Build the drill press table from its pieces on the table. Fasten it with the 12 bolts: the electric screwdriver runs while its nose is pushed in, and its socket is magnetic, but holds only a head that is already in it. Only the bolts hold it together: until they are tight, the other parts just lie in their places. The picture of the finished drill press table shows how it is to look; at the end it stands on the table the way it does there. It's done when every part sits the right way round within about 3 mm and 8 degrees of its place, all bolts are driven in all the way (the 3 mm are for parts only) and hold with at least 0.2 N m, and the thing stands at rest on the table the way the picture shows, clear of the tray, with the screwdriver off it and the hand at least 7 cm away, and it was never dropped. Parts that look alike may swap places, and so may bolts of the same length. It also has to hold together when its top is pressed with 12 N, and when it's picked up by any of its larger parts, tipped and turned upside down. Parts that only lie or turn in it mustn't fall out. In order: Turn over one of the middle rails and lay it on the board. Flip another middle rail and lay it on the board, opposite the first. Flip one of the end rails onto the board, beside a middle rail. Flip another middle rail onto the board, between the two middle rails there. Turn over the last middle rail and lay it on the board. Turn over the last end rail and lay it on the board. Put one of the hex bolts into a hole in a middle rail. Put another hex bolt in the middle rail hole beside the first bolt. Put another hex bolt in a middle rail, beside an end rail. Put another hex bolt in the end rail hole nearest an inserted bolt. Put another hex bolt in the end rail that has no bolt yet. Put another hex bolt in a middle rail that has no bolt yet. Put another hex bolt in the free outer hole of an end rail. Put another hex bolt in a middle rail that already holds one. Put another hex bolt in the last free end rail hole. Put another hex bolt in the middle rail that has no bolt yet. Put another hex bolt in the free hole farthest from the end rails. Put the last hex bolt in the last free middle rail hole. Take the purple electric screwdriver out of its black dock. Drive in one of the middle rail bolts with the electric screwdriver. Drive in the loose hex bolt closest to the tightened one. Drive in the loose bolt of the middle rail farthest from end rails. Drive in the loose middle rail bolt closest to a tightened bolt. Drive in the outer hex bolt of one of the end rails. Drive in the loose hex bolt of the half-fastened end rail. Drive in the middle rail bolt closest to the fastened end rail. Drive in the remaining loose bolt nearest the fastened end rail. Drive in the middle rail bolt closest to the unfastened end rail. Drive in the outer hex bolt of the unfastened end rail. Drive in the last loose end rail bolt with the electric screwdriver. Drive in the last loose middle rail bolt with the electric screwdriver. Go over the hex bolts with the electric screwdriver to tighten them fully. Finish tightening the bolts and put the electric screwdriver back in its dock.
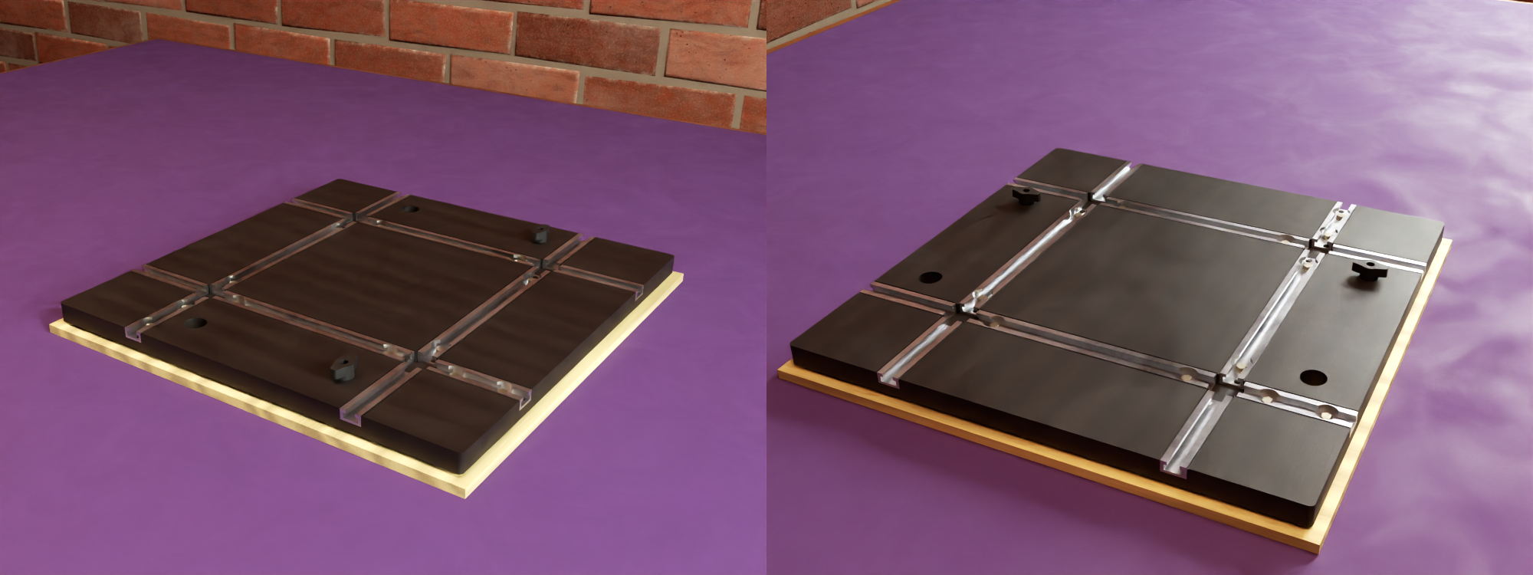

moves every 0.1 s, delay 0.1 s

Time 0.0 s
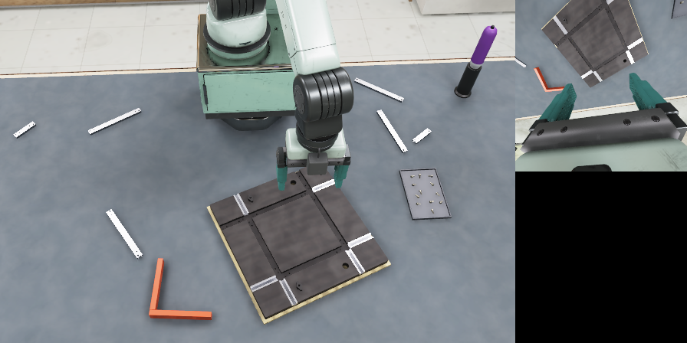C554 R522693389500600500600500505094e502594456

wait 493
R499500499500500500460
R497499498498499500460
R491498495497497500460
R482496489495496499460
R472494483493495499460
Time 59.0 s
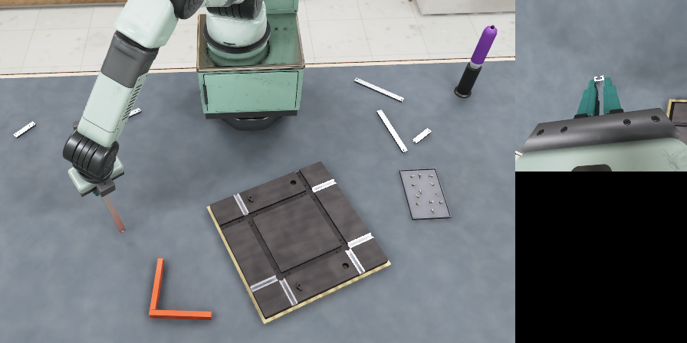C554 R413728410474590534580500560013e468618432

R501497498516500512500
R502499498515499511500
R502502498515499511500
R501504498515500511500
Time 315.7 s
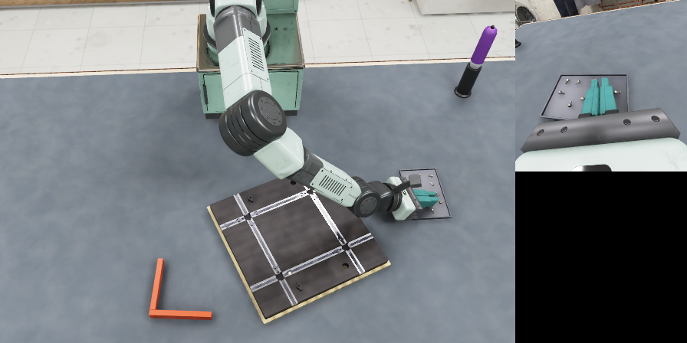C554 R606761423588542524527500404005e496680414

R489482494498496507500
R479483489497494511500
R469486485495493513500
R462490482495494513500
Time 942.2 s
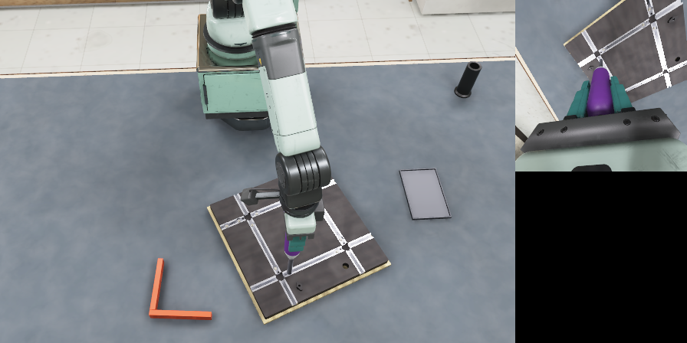C554 R516720374500600500491500600034e498611435

R483492506
R484499506
R489502504
R495504502
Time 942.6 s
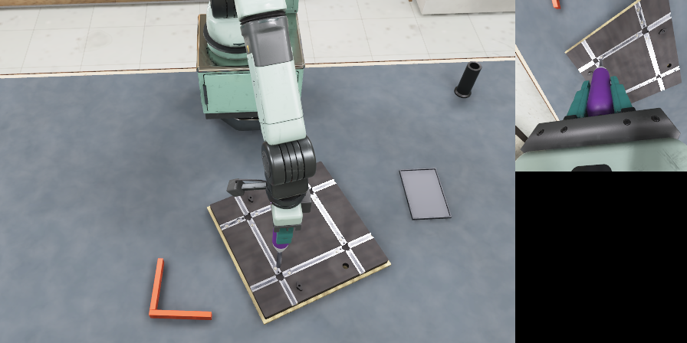C554 R509718377500600500491500600034e494607438

R498506500
R500505500
R500504500
R500503501
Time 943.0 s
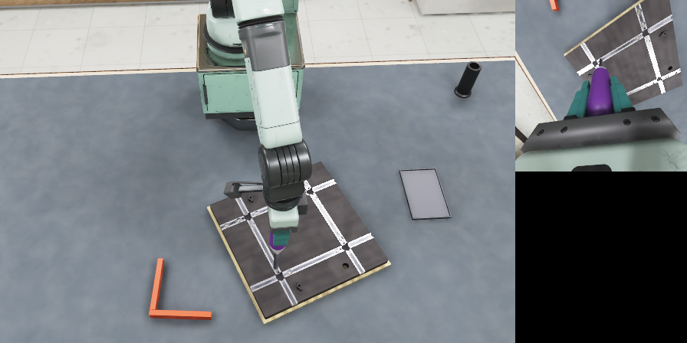C554 R509721377500600500491500600034e494609437

R500503501
R500503500
R500503500
R500504500
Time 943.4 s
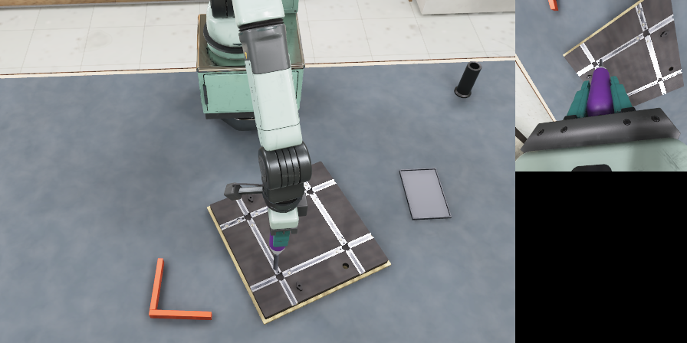C554 R509722377500600500491500600034e494609437

R500505500
R500505500
R500506501
hold
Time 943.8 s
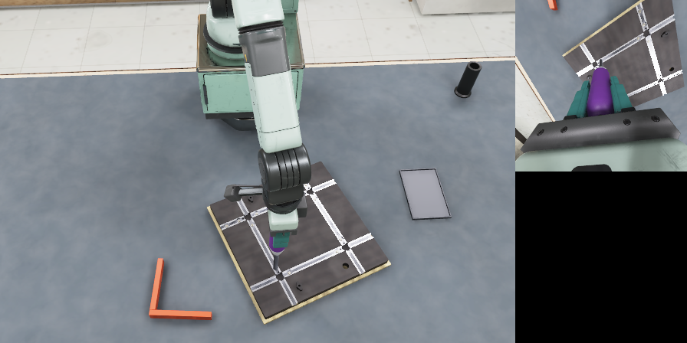C554 R509723377500600500491500600034e494610436

R500504500
hold
hold
hold
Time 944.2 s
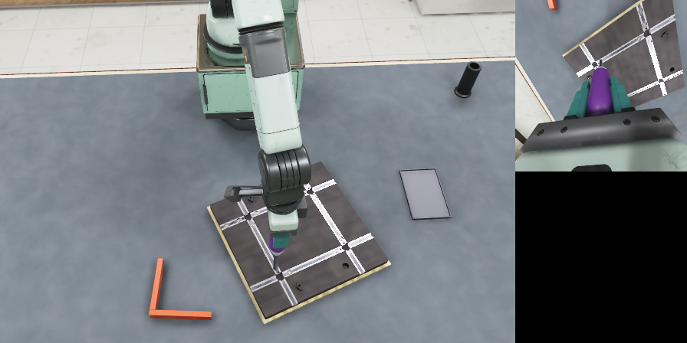C554 R509723377500600500491500600034e494610436

hold
hold
hold
hold
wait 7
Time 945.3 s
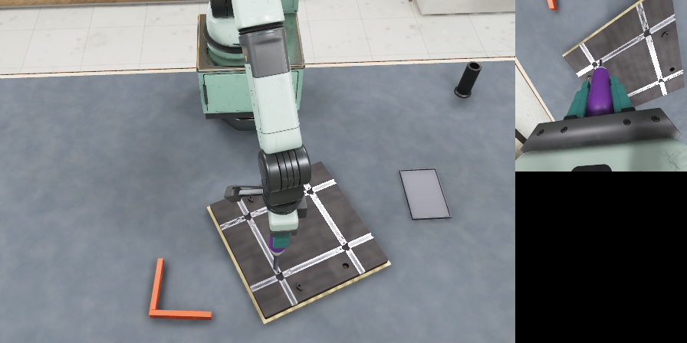C554 R509723377500600500491500600034e494610436

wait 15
R500499500
R500494501
R498488505
R495480511
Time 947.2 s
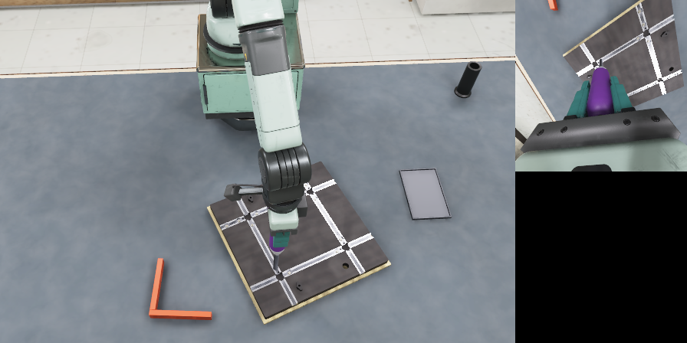C554 R509722377500600500491500600034e494608438

R488482524
R481491537
R479496541
R481498540
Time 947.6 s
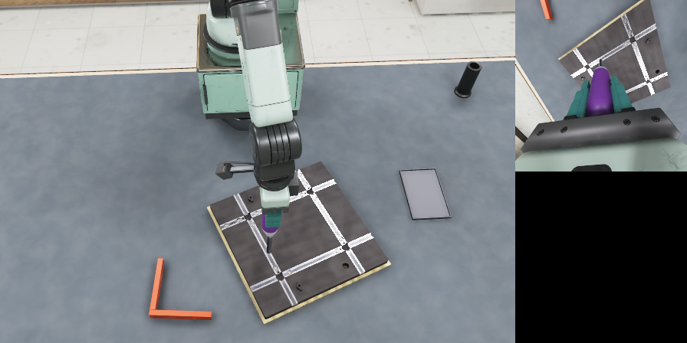C554 R503716390500600500491500600034e490598447

R485502533
R489505526
R492505518
R495503511
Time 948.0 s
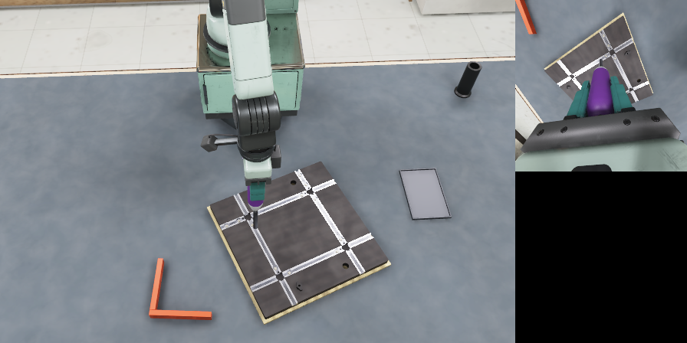C554 R497718403500600500491500600034e487595453

R498504504
R499506501
R500505500
R500504500
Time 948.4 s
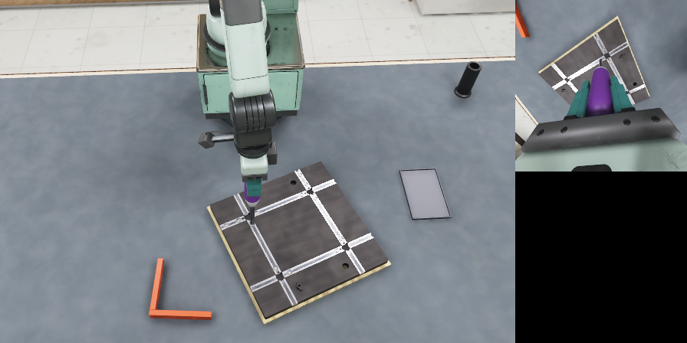C554 R496720405500600500491500600034e487595452

R500503500
R501503501
R501502501
R500504500
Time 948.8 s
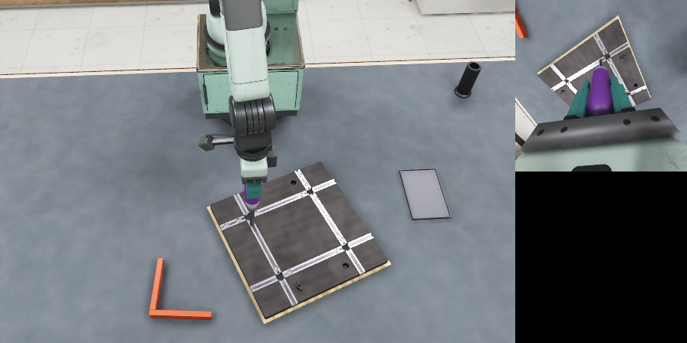C554 R496722405499600500491500600034e488596451

R500505500
R500505500
R500505500
R500505500
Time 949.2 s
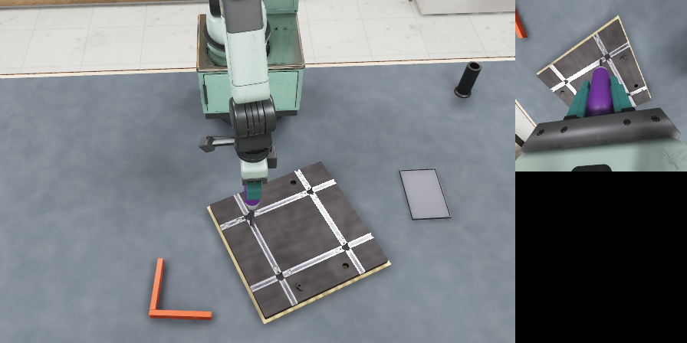C554 R496723405500600500490500600034e487597450

hold
R500504501
hold
hold
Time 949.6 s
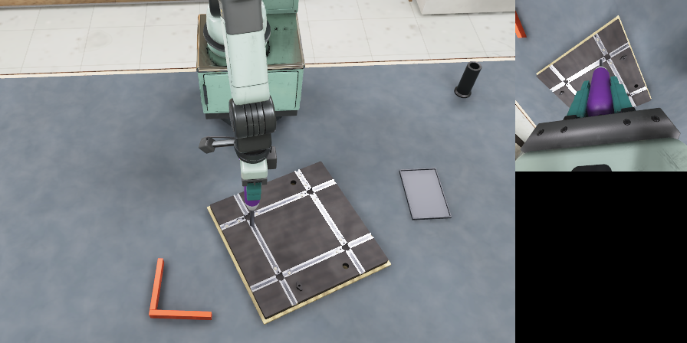C554 R496723405500600500491500600034e487597450

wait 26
R500503501
R500499501
R500494501
R496488502
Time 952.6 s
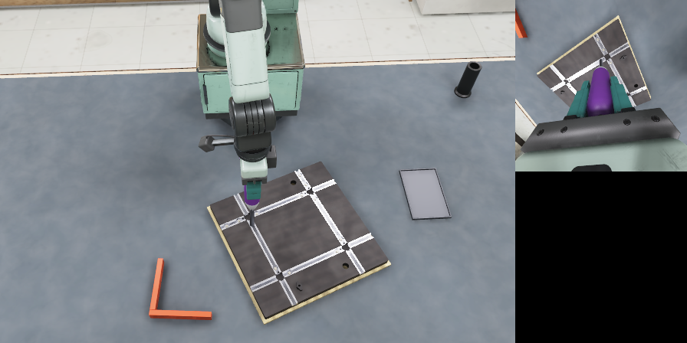C554 R496722405500600500491500600034e487596451

R491482503
R484486504
R483495506
R486502505
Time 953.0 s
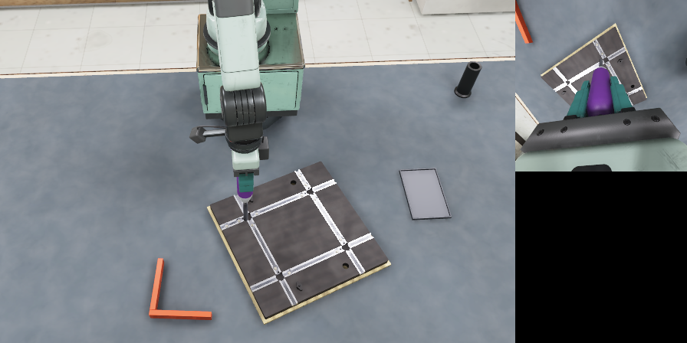C554 R490717407500600500491500600034e484593455

R492504502
R497505501
R500505500
R500505500
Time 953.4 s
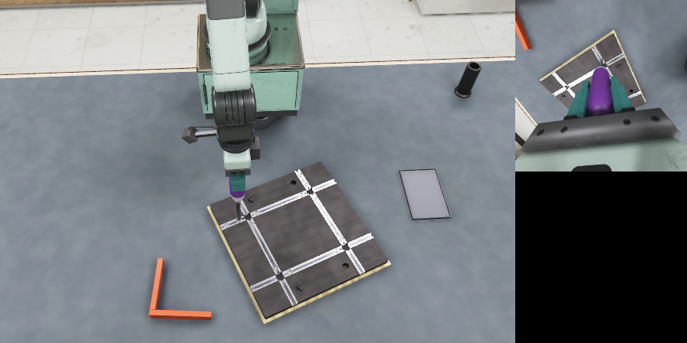C554 R488720408500600500491500600034e483594454

R500504501
R500503501
R500503500
R500503500
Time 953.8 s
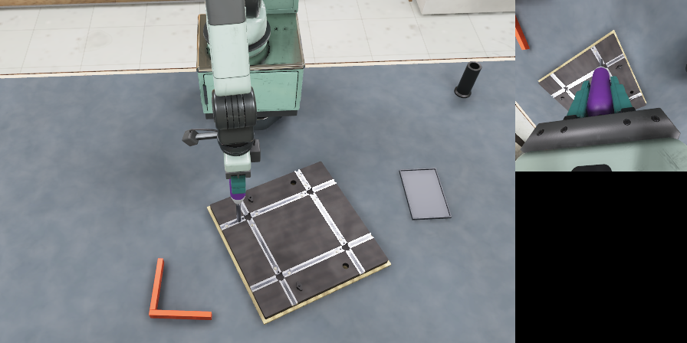C554 R488721408500600500491500600034e483595453

R501504500
R501505500
R500505500
R500506501
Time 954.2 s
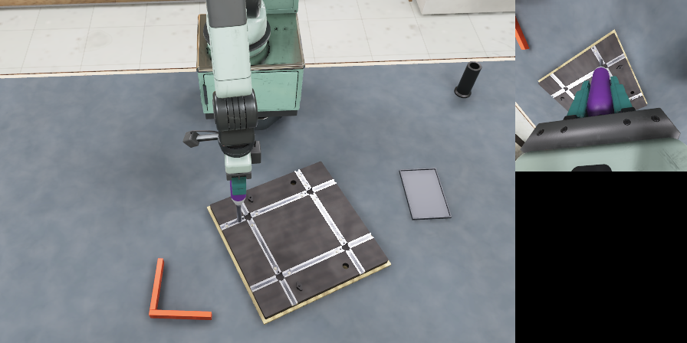C554 R488722408500600500491500600034e483595452

R501505500
hold
hold
R500504501
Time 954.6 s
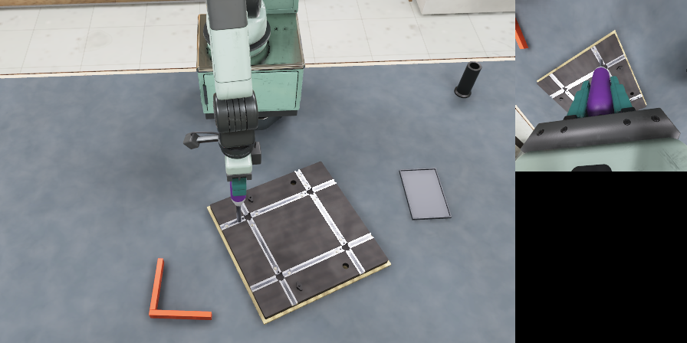C554 R488723408499600500491500600034e483596451

hold
hold
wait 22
R500501500
R500497500
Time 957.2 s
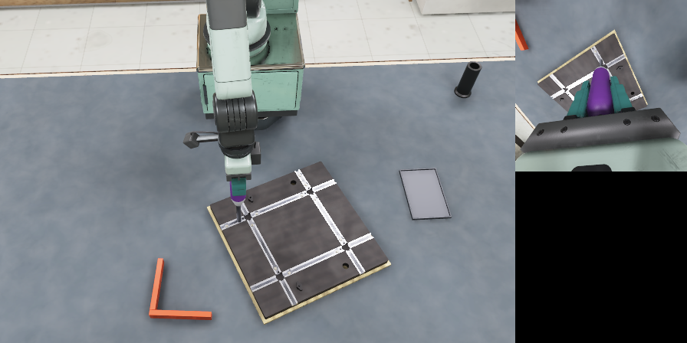C554 R488723408500600500491500600034e483595452

R498491499
R494484498
R488484495
R483493492
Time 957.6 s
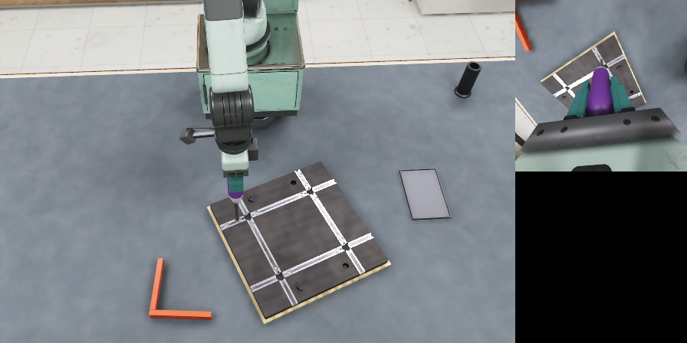C554 R485718407500600500491500600034e481593455

R485500492
R491503496
R496504498
R499505499
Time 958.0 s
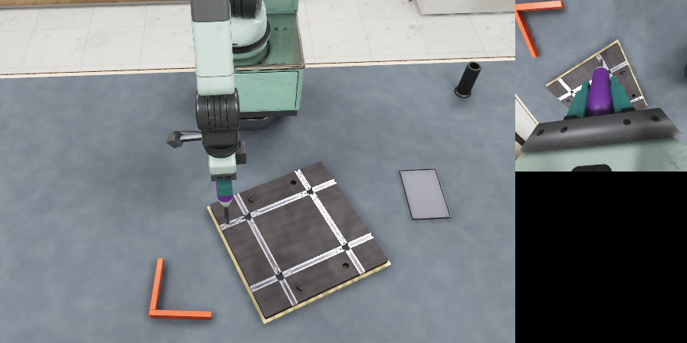C554 R481719404500600500491500600034e479595453

R500505499
R500504500
R500503500
R500503500
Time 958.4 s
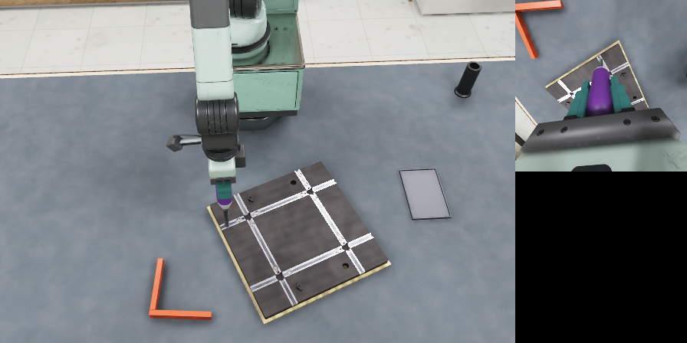C554 R481721404500600500491500600034e479596451

R500503500
R500504500
R500505500
R500505500
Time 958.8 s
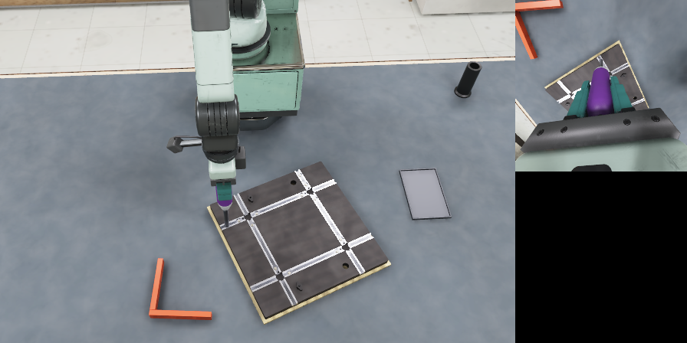C554 R481722404500600500491500600034e479596451

R500505501
R500505500
R500505500
hold
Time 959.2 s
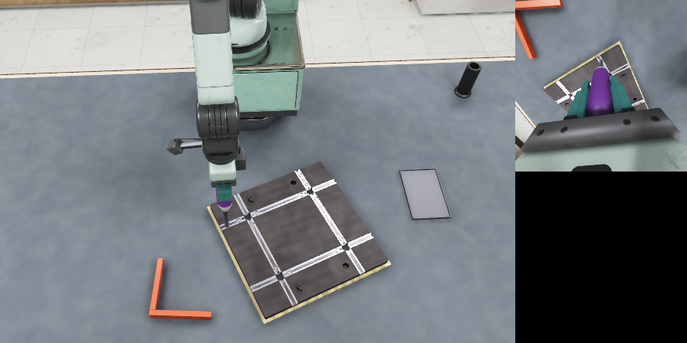C554 R481723404500600501491499600034e479597450

hold
hold
hold
hold
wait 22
